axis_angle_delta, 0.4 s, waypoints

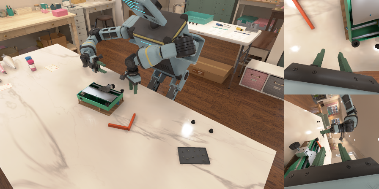R 472 -161 189, 0 100 0, 0 0 100, 42. L 457 96 121, 0 0 -100, -27 -96 0, 43. Base. Camera 1161 777 827, -60 -52 -60, -65 76 1

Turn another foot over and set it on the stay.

right position: 0.0 0.0 0.0; rotation: -0.23 -0.96 0.18 0.2
left position: -2.7 9.1 -0.8; rotation: 0.01 0.01 -1.00 16.7; gripper: 4.6
base: 0.0 0.0 0.0
